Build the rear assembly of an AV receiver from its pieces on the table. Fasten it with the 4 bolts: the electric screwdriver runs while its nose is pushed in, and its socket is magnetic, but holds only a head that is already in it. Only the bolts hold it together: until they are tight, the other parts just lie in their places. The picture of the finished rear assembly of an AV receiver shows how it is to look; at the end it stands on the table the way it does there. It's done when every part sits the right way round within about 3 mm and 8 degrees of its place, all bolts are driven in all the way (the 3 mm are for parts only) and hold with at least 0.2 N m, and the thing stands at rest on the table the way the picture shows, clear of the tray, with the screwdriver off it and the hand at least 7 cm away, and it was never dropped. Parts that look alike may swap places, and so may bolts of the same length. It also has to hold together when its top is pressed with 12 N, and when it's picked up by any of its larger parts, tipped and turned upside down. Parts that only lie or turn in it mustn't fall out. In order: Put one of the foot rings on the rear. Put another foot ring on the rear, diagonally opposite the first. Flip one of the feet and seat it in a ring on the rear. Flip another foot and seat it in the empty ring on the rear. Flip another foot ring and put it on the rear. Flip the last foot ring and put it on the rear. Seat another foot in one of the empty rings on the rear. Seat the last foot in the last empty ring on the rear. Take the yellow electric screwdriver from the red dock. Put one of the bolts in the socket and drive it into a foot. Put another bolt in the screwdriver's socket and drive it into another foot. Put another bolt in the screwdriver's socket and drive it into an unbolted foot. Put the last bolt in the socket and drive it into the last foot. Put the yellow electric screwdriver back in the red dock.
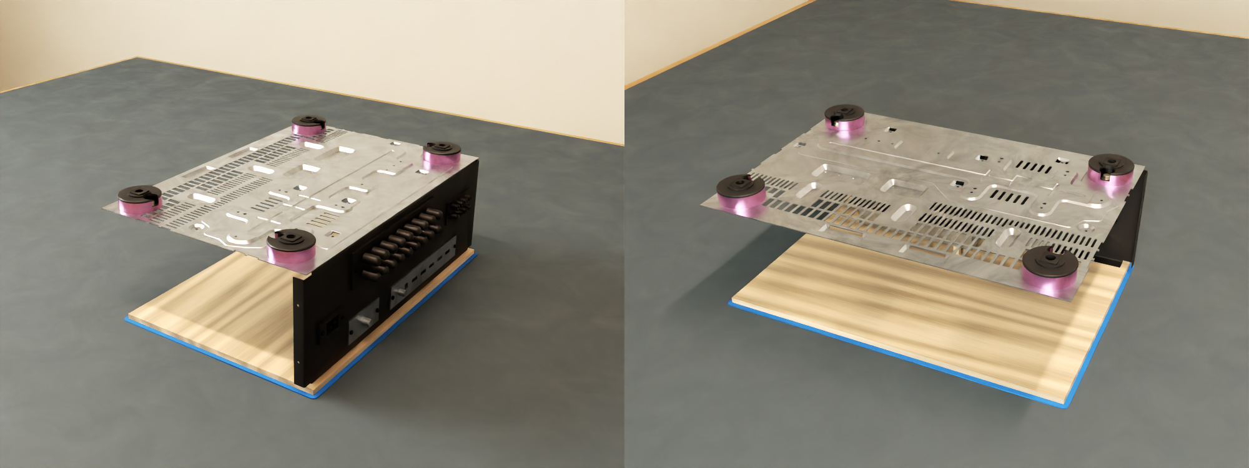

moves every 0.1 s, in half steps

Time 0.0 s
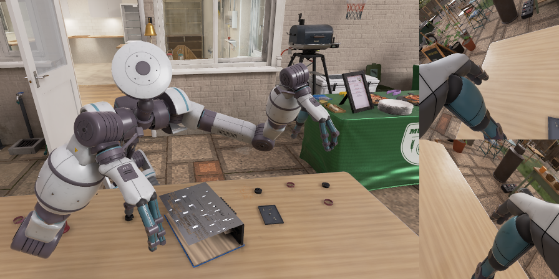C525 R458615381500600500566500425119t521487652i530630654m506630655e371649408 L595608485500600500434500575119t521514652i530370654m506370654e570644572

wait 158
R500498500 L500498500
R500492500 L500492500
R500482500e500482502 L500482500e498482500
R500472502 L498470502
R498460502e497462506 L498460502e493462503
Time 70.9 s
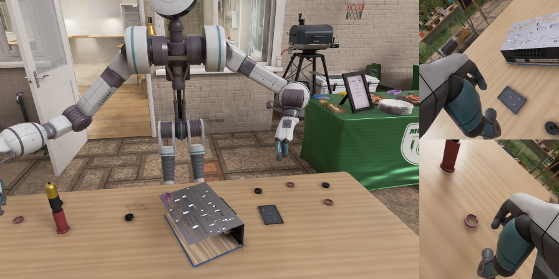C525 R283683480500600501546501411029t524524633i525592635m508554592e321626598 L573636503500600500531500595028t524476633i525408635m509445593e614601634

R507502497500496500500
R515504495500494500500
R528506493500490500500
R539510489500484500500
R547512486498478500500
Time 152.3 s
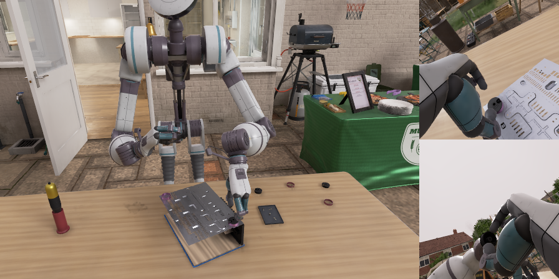C525 R474603489599500513510429430014t524534634i526581635m509556579e377657598 L520655442490599494476504597029t524476634i525408635m509446593e566635572

L492430521481512527500
L492432525478514531500
L489432527478514533500
L485434530478514533500
L482436531480514533500
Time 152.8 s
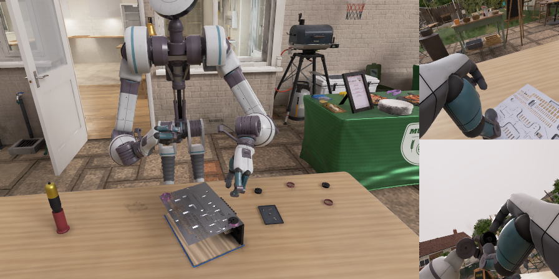C525 R474603489599500513510429430014t524534634i526581635m509556579e377657598 L516637447465591479484517597029t524476634i525408635m509446593e572637583

L480438533480514535500
L478440535482514535500
L475444538484516536500
L473446540484516536500
L470452541483514538500
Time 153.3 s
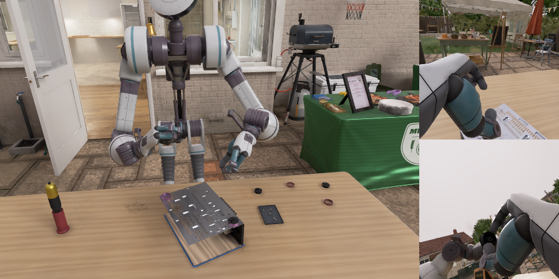C525 R474603489599500513510429430014t524534634i526581635m509556579e377657598 L509622456438573472490528595029t524476634i525408635m509446593e575639594

L468458545485514538500
L465462549485514538500
L462466552485516538500
L460472554487516538500
L458476554489516539500
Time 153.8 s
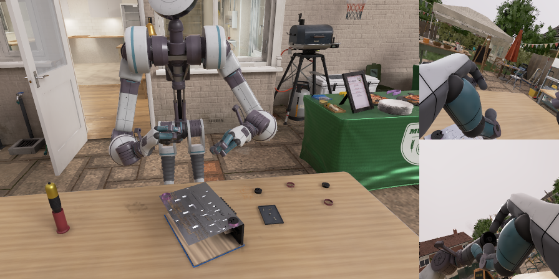C525 R474603490599500513510429430014t524534634i526581635m509556579e377657598 L500611469416547473492537592029t524476634i525408635m509446593e574642607

L456484553491514539500
L454488555491514539500
L453494557491516539500
Rt501507497 L453496557491516539500
L458500552494514535500
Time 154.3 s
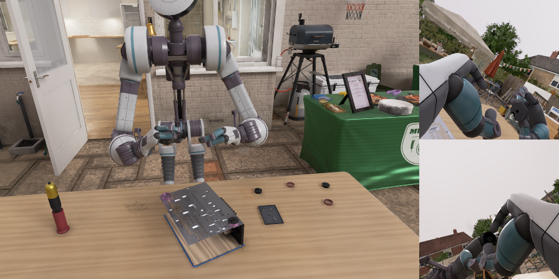C525 R474603489599500513510429430014t524534634i526581635m509556579e377657598 L488606483403516482490542590029t524476634i525408635m509446593e562650619

L464502542495510530500
L474504530496508522500
L485504518498506514500
hold
L498502502
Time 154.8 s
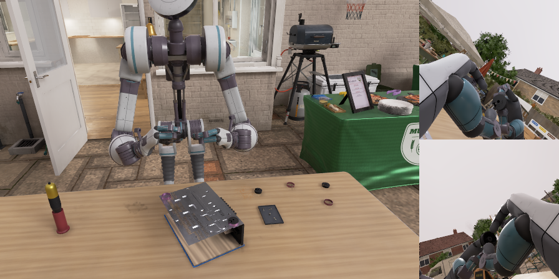C525 R474603490599500513510429430014t524534634i526582635m509556579e377657598 L482606490401500487488542590029t524476634i525408635m509446593e548656626

hold
Rt500507497
hold
L500500500
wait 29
L498498500500502502500
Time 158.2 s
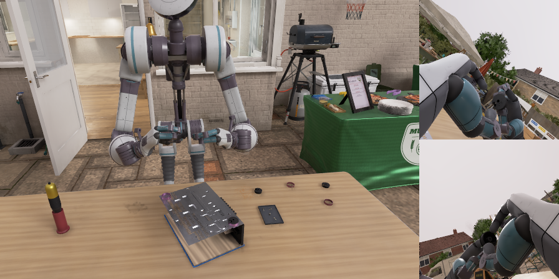C525 R474603489599500513510429430014t524534634i526582635m509556579e377657598 L482606490401500488489542590029t524476634i525408635m509446593e548655626

L494498499
L488496498500504502500
L482494497499506504500
L480492499499506504500
L478492498499506504500
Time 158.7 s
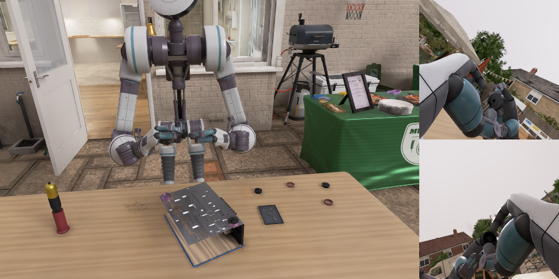C525 R474603489599500513510429430014t524534634i526582635m509556579e377657598 L479605490400497492491542590029t524476634i525408635m509446593e546656623

L478492498
L480496499500502502500
L482498499
L486500500
L490498500
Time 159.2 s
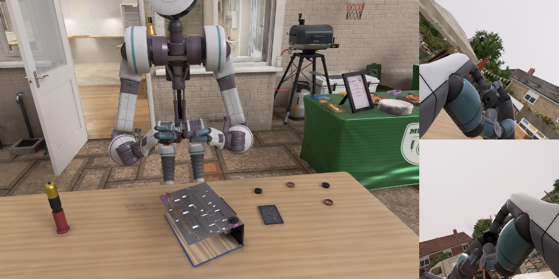C525 R474603489599500513510429430014t524534634i526582635m509556579e377657598 L474604489400496493492543590029t524476634i525408635m509446593e544657621

L494500499
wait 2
Lt500499500i500501500
Lt500495500i500505500
Lt500492500i501508500
Lt500495500i500505500
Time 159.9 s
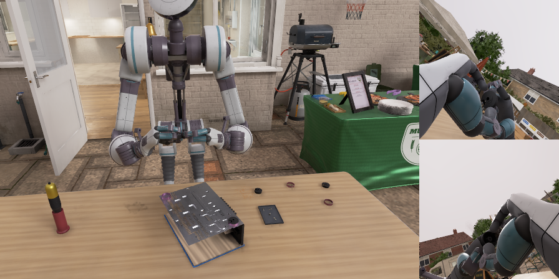C525 R474603489599500513510429430014t524534634i526582635m509556579e377657598 L474604489400496493492542590023t524472634i525412635m509446593e544657621

Lt500497500i501505500
Lt500502500i500501500
Lt500501499i500502499m500500499
Lt500500499i500503499m500500497
Lt501497499i501505499m500501496
Lt501496499i501505499m500500496
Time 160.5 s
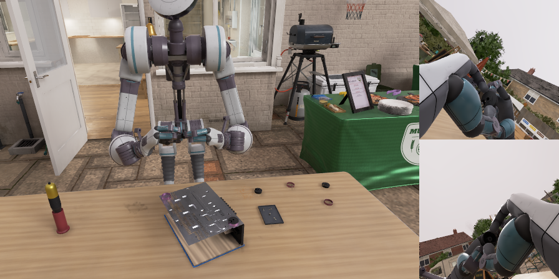C525 R474603490599500513510429430014t524534634i526581635m509556579e377657598 L474604489400496493492542590018t524470633i526418635m509446590e544657621

Lm500500496
Lm500500497
Lm500500498
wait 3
Rt500505498i501495498
Rt500501500i500499500
Rt500499500i500501500
hold
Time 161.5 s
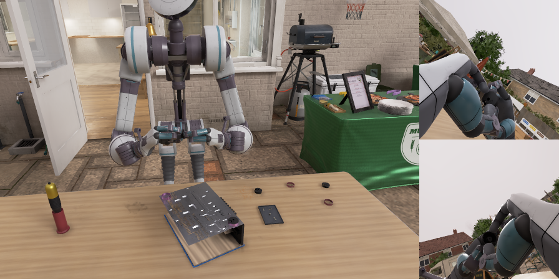C525 R474603489599500513510429430015t524533633i526582635m509556579e377657598 L474604489400496493492542590015t525468633i526419635m509446586e544657621

Rt500498500i500502500
hold
Rt500496501i499504500 Lt499498499i500503499
Rt500493500i499507500m500499505
Rt500493501i499508500m500498509
Rt500495499m500498509
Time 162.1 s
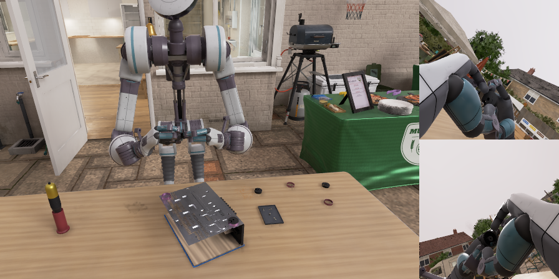C525 R474603489599500513510429430027t524525634i525590635m509554585e377657598 L474604489400496493492543590014t524467633i526419635m509446586e544657621

Rm500500507
Rt500500499m500501505
Rm500501504
hold
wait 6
R498500500 L504500501
